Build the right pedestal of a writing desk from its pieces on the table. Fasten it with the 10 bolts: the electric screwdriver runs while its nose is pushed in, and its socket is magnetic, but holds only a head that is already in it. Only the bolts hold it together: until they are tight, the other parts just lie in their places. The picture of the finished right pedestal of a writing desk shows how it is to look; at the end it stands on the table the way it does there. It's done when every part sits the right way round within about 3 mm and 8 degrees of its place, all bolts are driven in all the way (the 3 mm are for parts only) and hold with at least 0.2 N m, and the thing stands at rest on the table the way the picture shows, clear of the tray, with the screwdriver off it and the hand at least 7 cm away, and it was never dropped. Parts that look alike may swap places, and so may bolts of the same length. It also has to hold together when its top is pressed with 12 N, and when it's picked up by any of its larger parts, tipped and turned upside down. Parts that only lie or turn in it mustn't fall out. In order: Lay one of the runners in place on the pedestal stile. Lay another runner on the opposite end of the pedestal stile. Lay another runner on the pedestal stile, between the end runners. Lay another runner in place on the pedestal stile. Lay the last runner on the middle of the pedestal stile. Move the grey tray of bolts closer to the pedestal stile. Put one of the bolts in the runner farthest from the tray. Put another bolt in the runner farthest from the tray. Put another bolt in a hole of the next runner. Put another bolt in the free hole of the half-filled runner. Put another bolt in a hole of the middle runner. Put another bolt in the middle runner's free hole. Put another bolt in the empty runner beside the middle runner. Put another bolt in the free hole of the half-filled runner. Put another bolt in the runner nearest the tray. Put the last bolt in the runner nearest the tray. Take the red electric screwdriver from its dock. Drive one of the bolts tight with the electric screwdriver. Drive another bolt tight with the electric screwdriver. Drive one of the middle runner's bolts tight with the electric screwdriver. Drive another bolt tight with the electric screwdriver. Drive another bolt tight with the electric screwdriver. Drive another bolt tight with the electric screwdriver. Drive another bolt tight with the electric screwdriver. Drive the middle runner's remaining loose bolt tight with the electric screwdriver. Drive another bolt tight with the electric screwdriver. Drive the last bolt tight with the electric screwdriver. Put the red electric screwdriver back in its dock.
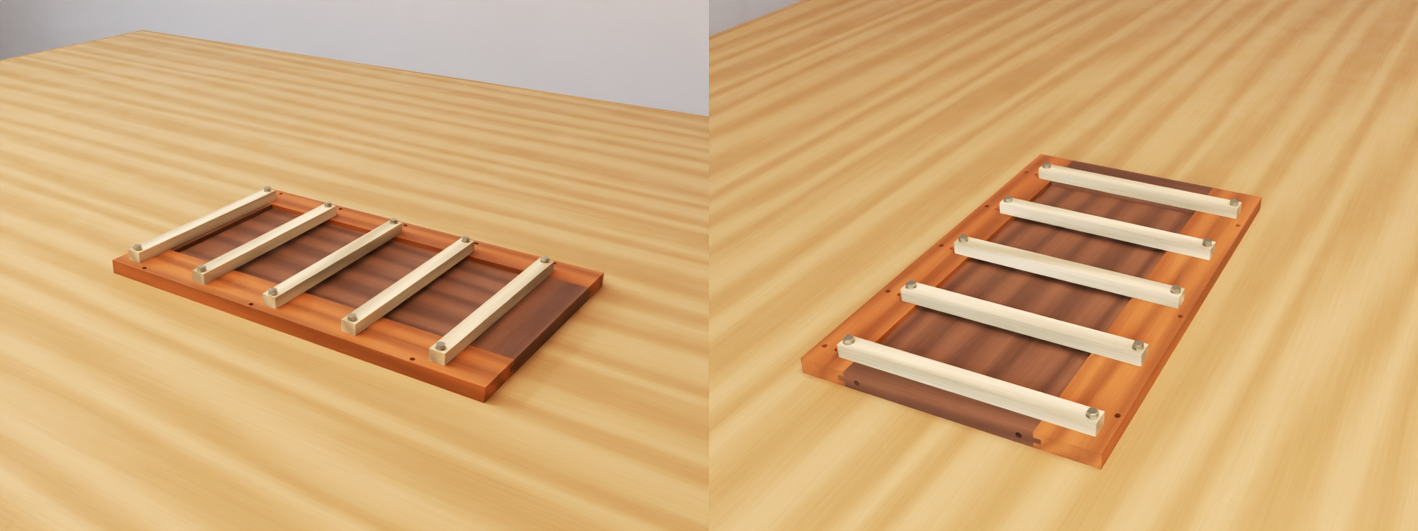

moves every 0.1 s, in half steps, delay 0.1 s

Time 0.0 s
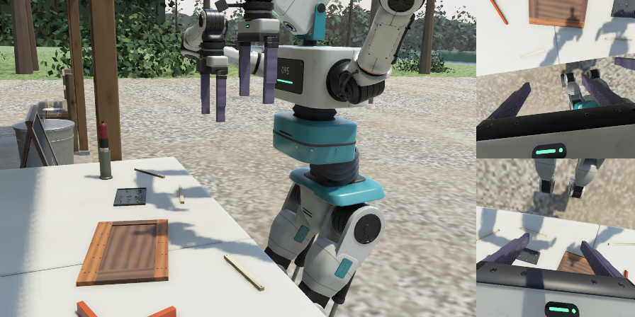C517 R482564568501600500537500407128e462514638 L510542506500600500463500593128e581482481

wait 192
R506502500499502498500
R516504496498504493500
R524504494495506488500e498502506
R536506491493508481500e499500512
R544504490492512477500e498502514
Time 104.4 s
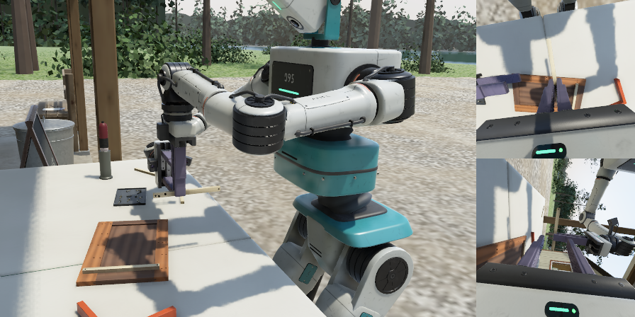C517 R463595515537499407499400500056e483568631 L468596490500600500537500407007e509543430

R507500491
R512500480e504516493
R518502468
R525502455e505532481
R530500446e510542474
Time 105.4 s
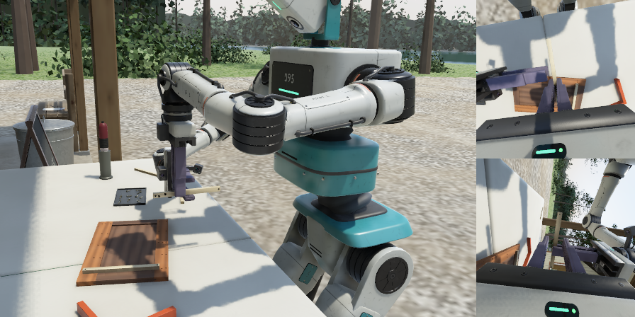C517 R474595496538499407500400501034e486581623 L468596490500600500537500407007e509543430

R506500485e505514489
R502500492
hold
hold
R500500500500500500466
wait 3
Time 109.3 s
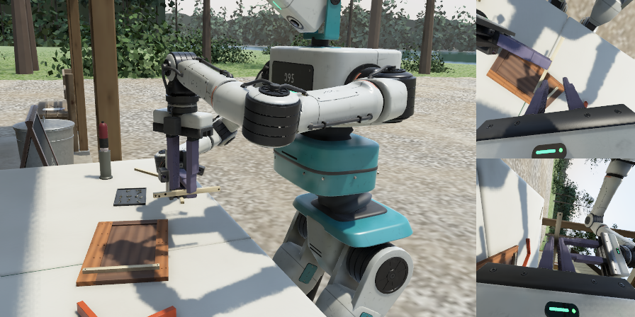C517 R475595493538499407500400501010e487585620 L471590483500600500585500448036e514538422

Re500500500 L512502479500446500500
L512504479500448500500e516500482
L512504479500448500500
L512500479500446500500
L514504479501446498500
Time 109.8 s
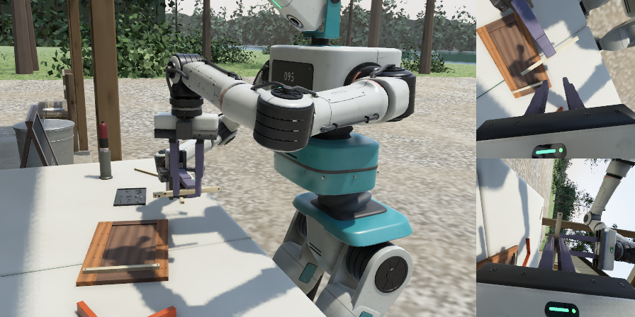C517 R475595493538499407500400501010e487584619 L474591476499600500600501502036e519538417

L512502479499446498500
L512502479498446499500
L512502479500446500500
L512502479500448500500
L514502479500448500500
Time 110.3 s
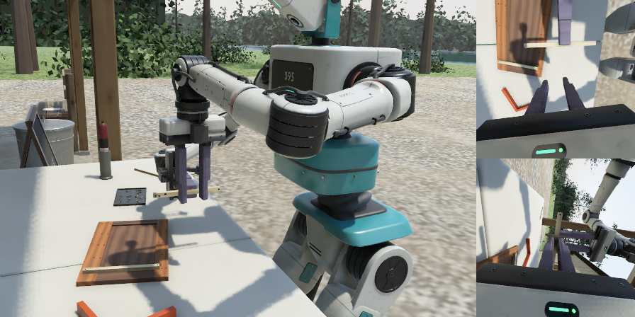C517 R475595493538499407500400501010e487584619 L478592470500600500585500552036e523539412

L514502479500446500500e519496483
L514502479501446498500
L512502479501446498500
L512502479500446500500
L512504479500446500500
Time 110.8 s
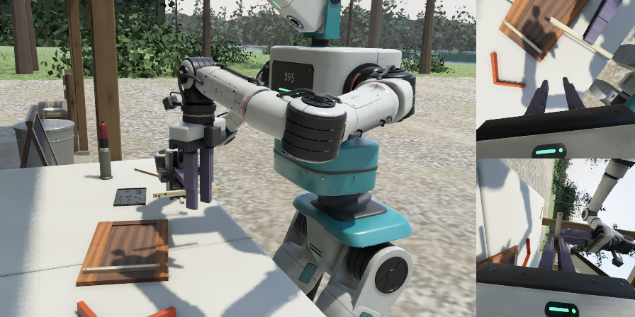C517 R475595493538499407500400501010e487584619 L481592464500600500548500588036e529540407

L512504479500446500500
L514502479500448500500
L514502479500448500500
L512502479501446498500
L510502480501452498500
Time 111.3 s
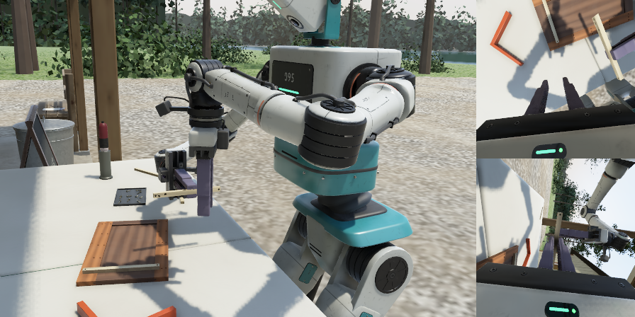C517 R475595493538499407500400501010e487584619 L485593458499600500499500600036e535541403

L509502484500458500500e515494490
L508502488500468500500
L505500491500480500500
L503500497500490500500
hold
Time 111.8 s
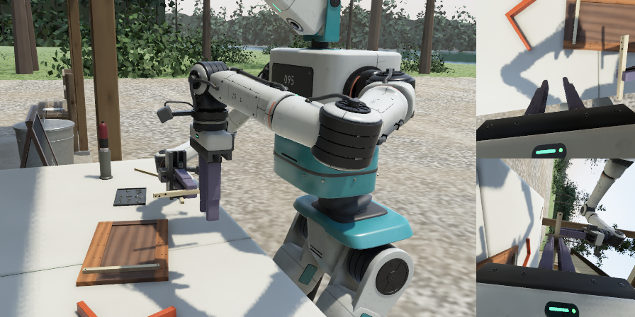C517 R475595493538499407500400501010e487585620 L487593454500600500464500593036e539540401

L500500500
hold
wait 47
R498502501504500501500 L504500495500500500520
R492504506510500503500 L512498487
R482508512518500503500 L524498475
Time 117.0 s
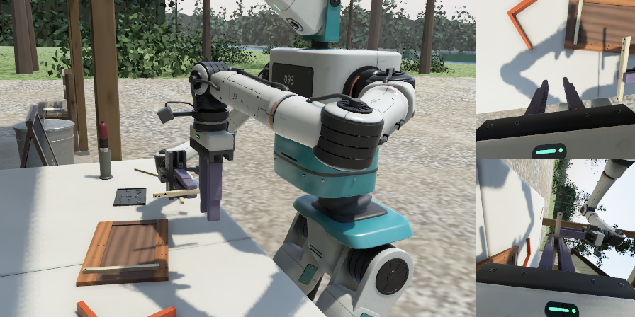C517 R475595493538500407500400500010e487585620 L488593453500600500463500593036e539540400

R474512518527500506500 L537498458
R466516524538500511500 L549496445
R461518528546500513500 L558494433
R455520533551502512500 L564494429
R453520534551504512500 L566494427
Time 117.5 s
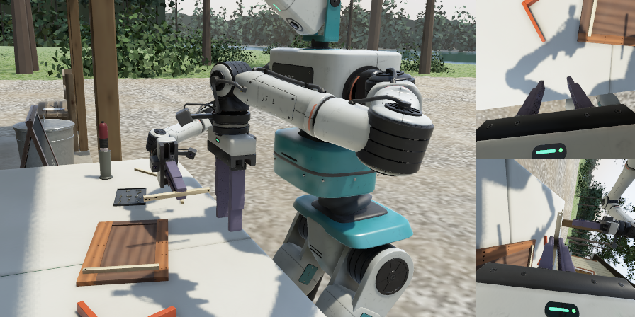C517 R467599498536530412507405471010e478572624 L499592441499600500463500593056e556540394

R450518536550504514500 L561494430
R450518538550504514500 L555496439
R450518538550506514500 L544498454
R449516540552506515500e462452464 L530498469
R449514540552506515500 L516498482
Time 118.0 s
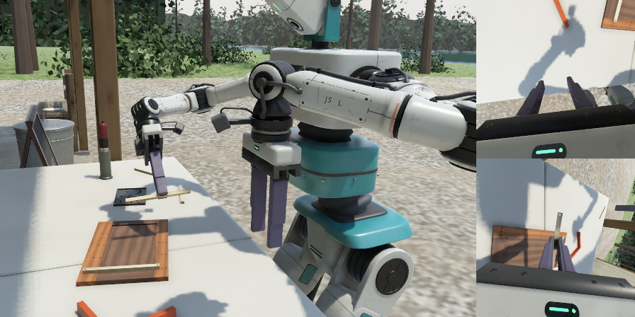C517 R454604508527571435516431430010e468557620 L514591424499600500463499593056e582537391

R449512540549506516500 L507500491
R449514540549508516500
R449512542549508518500
R454516539545506517500
R461526535539506515500
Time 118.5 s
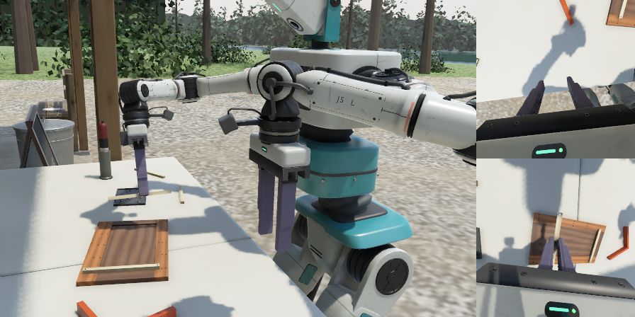C517 R439608520511596475518474405010e459547606 L517591421500600500463500593056e585537392

R471536527530504513500
R482542518519502507500
R492542508509502505500
R497534503
R498520499
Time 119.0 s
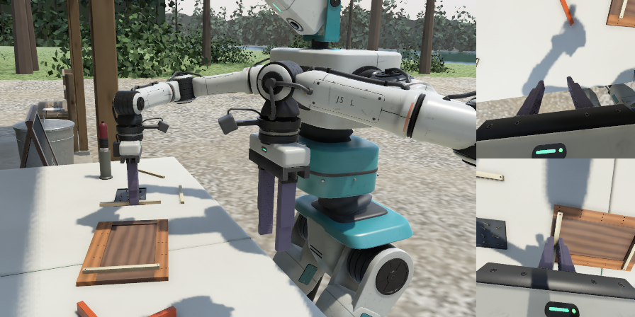C517 R432618526501600500515499401010e456547597 L517591421500600500463500593056e585537392

hold
R501502498
hold
hold
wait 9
R500504500
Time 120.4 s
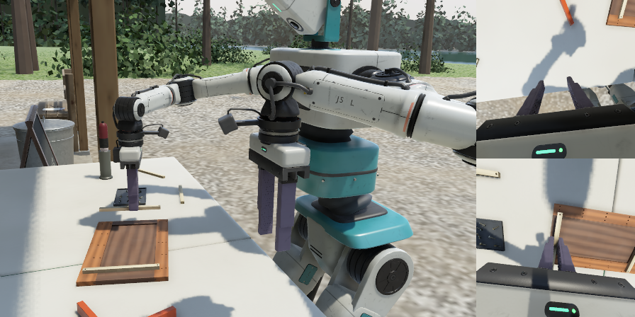C517 R432620526501600499515499401010e456548597 L517591421500600500463500593056e585537392

R500508500
R502516501e501500498
R500524500
R500528500
R500526500
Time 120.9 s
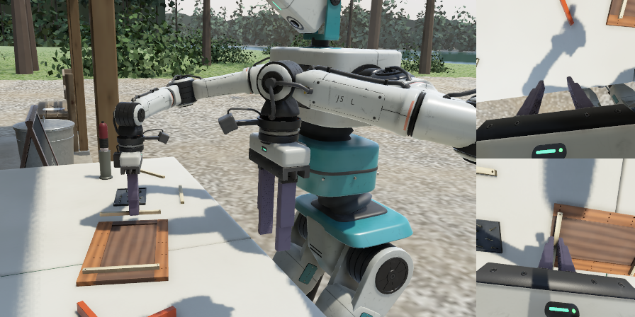C517 R432624526501600500515499401010e457549597 L517591421500600500463500593056e585536392

R500522500499498502500
R500516500
R500512500
R500508500
R500506500
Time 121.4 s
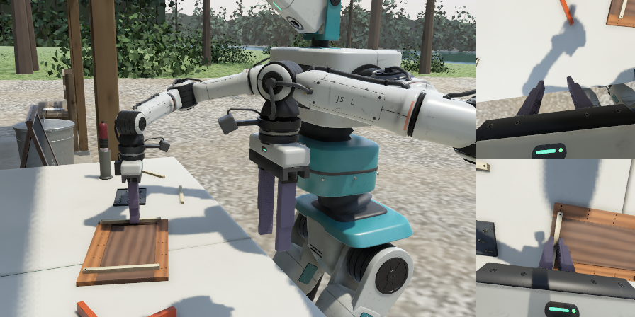C517 R432629526500600499516499401010e457552597 L517591421500600500463500593056e585536392

R500504500
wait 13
R500500500
R500500500500500500520
hold
hold
hold
hold
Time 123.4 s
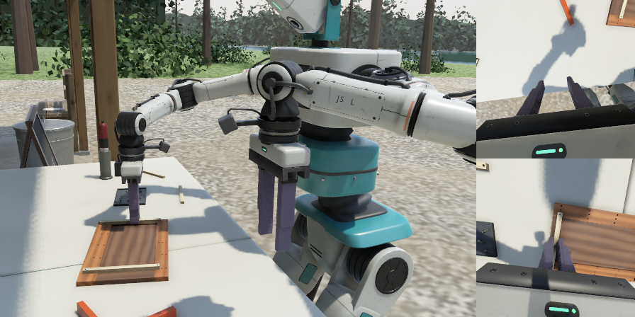C517 R432630526500600499516499401011e457552597 L517591421500600500463500593056e585536392

hold
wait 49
R500498500
R500490500
R499480502
R501468504500502500500
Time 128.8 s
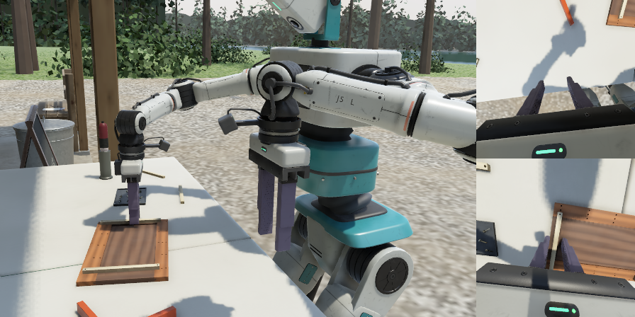C517 R432628526500600499516499401030e457552597 L517591421500600500463500593056e585536392

R506460510500508500526
R509460521500518500500
R512470537501528498500
R518482555501538498500
R523492567500546500500e521488566
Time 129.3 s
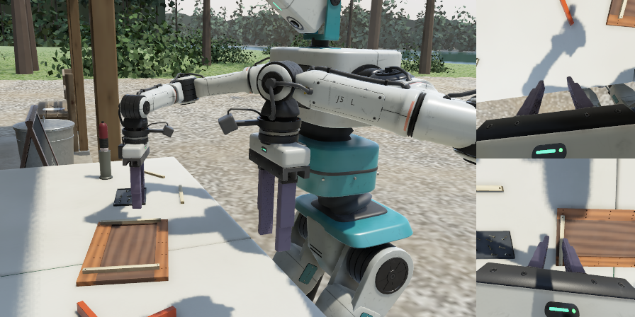C517 R435619533500600499499499400044e458548603 L517591421500600500463500593056e585536392

R527498574500552500500
R526500576501554498500
R526500576501554498500
R526500576501554498500
R526502576501554498500
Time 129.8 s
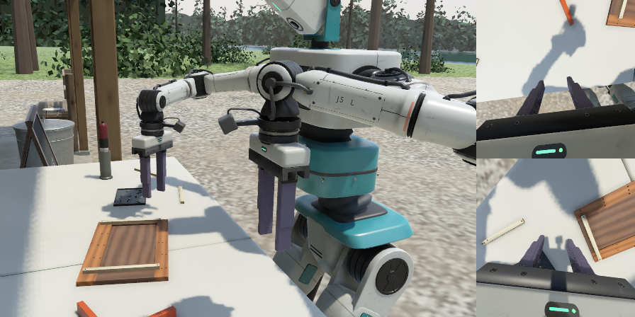C517 R442618553500600499451499413056e466546622 L517591421500600500463500593056e585537392

R526502576501554498500
R526500576501554498500
R526500576500554500500
R528500577500554500500
R527500574501550498500
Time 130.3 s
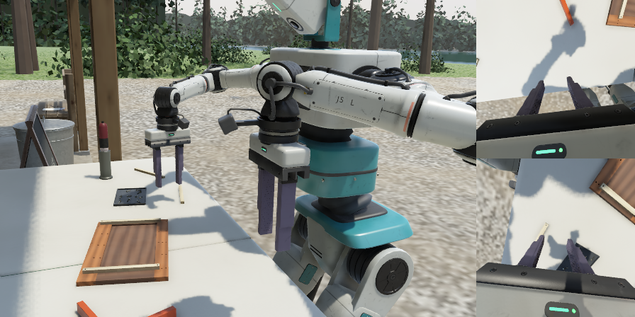C517 R449618574500600499414499449056e481542640 L517591421500600500463500593056e585537392

R523500565501544498500
R519500551501536498500
R513500535500526500500
R509500521500516500500
hold
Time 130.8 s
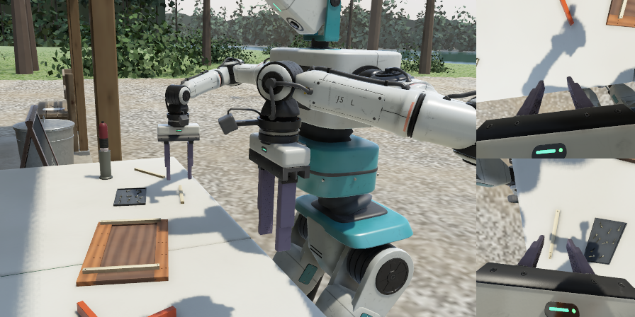C517 R454618589500600499402500482056e495537650 L517591421500600500463500593056e585537392

hold
hold
hold
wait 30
R500504500500500500480
R501510496
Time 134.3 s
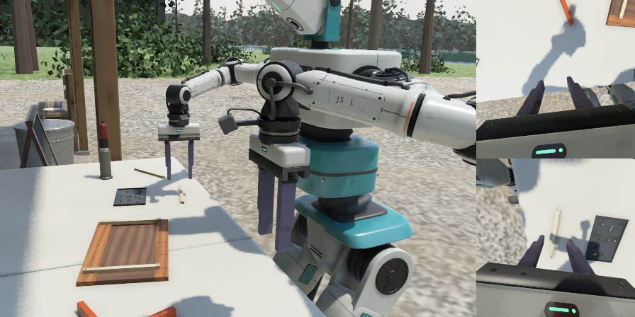C517 R455618589500600499401500483056e496536650 L517591421500600500463500593056e585537392

R504518493
R505528489
R506536485
R506540485500498500500
R505538489
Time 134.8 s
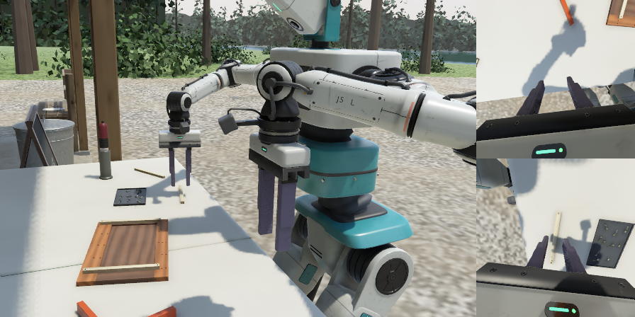C517 R456624587500600499401500483036e494538649 L517591421500600500463500593056e585537392

R504532495
R503522497
R501512498
R500506500
hold
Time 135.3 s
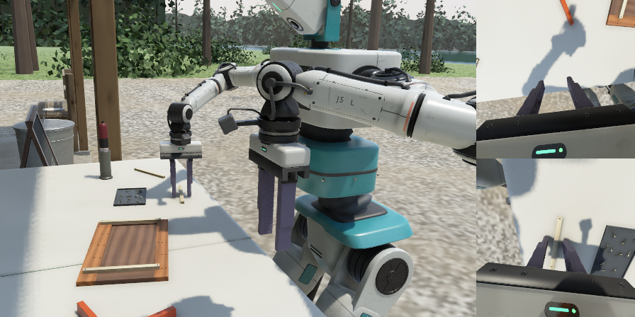C517 R456632585500600499402500483036e492541647 L517591421500600500463500593056e585537392

hold
R500500500500500500464
hold
hold
hold
hold
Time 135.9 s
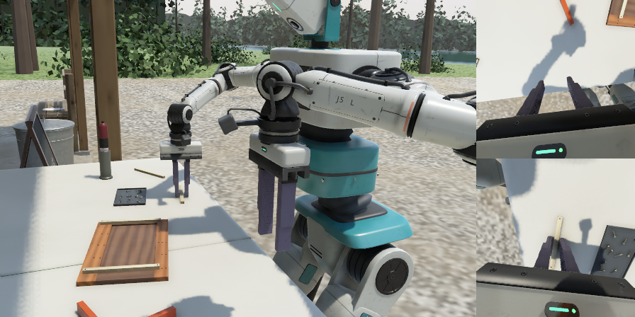C517 R456632585500600499402500483010e491541647 L517591421500600500463500593056e585537392

hold
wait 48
R500496500 L496500505502500501500
R500488500 L490502514508500502500
R501476498500498500500 L480506528519500507500
R502466494498496499500 L472508540528500512500
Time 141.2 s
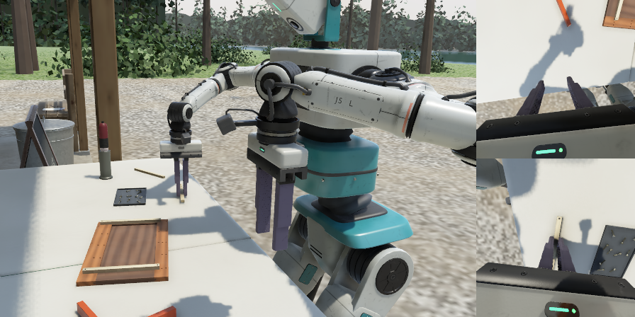C517 R457631585500600499402500482010e492540647 L515591424498600505463495593056e584537392

R503462482492492498500 L466508553537500515500
R507462469487484494500 L459508563543502516500
R509468453479476492500 L456508569546500519500
R513476439471468492500 L454508568548500520500
R515482432466464495500 L454506566548500520500
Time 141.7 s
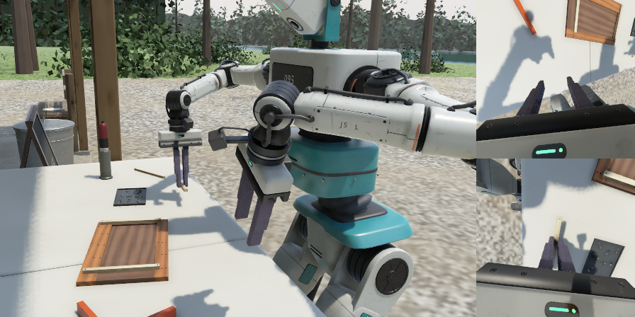C517 R458621576506599487405501467010e493539648 L504594440484590542467455583056e587538392

R518484428464462496500 L456504567548500520500
R519484426463462498500 L456504567548498520500
R517482426462464502500 L454502568548498520500e485520500
R517480426460466503500 L456502567546500519500
R519480426460466503500 L457500563546500521500
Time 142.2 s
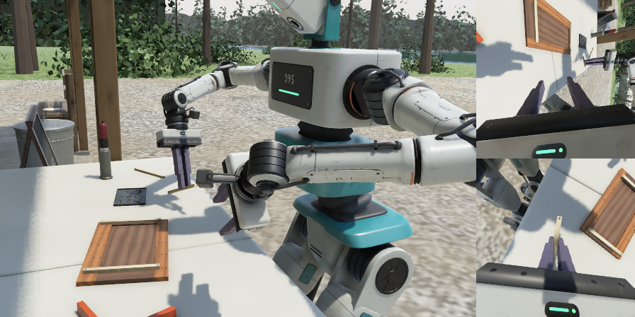C517 R463616556517589458423485438010e491540647 L492595458470558576478418553056e586543392

R517480426459466507500 L458500561548500520500
R516480428458468509500 L456500558548498520500
R516480430457472511500e484512489 L461500556543498518500e469586522
R518478430457472513500 L468500547537498515500e474592532
R516474428456474517500 L476500535530500513500
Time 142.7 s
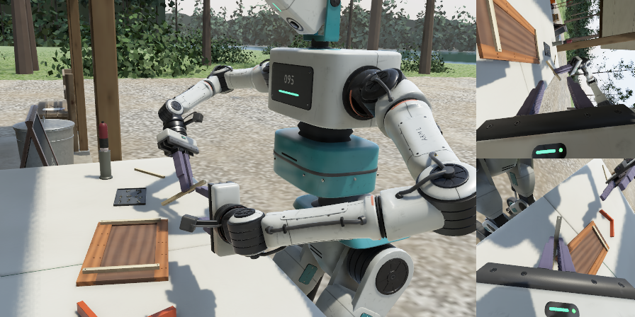C517 R468610536527569432445453431010e487543644 L481595474464515592495401514056e576561396

R518476430456476517500 L483500524520498510500e488554528
R518478430453478518500 L490500514511498505500
R517476432453480520500
R517476432455484520500
R515476432455486520500
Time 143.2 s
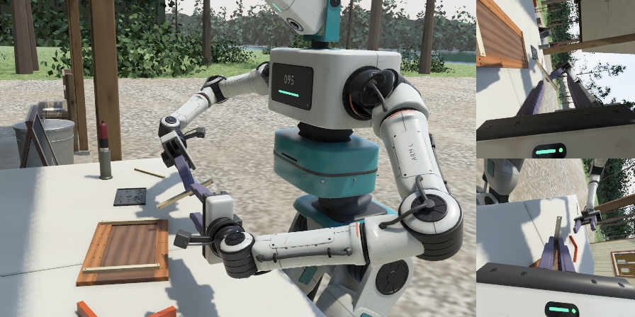C517 R472603517534540415470419449010e482551639 L477595479463500593500400500056e573574402

R517476432452488522500
R515476433452492524500e507582462
R513478439456494523500e520590460
R513480448461496520500e527588458
R509484461471498515500e525570463
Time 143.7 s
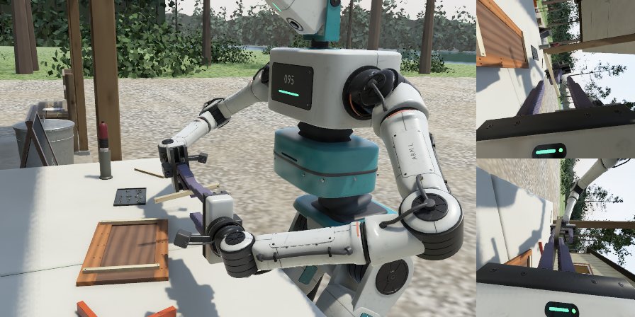C517 R476597499537509408493401487010e482571628 L477595478462500593500400500056e573573401

R506490473481500509500
R502494484490502506500
hold
hold
hold
hold
